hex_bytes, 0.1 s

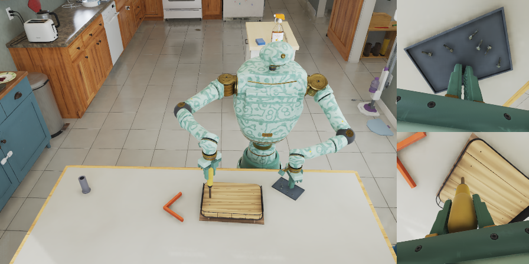R 14 1103 1109, -1 100 0, 75 1 66, 34. L 452 1288 1199, 0 100 1, -20 -1 98, 6. Base. Camera 1305, -2 60 80, 100 4 0

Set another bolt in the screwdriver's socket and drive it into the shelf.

801800805800800800FF582E7DA8027F97FD7FDD18800800800
